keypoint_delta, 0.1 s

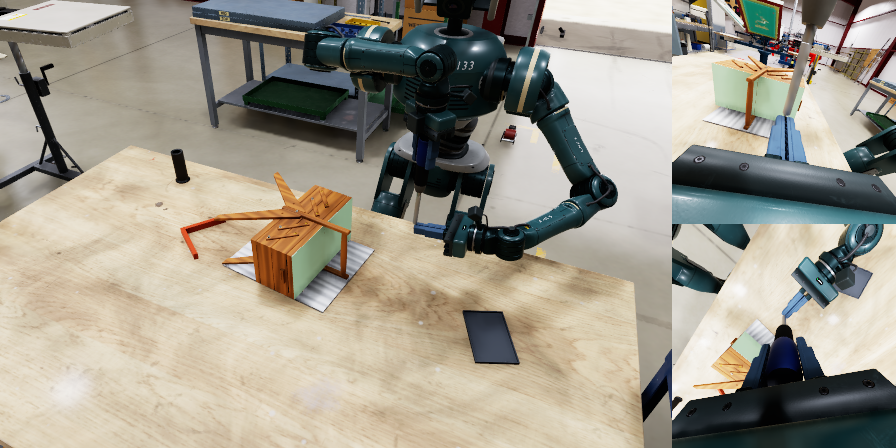R 197 510 894, 1 100 1, 50 0 -87, 35. L 210 698 890, -89 13 43, 43 -1 90, 1. Base. Camera 860, 1 61 79, 100 -1 0

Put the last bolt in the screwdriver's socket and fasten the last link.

R501500502518500470484500528 L500500500498499497502499505 B500500500
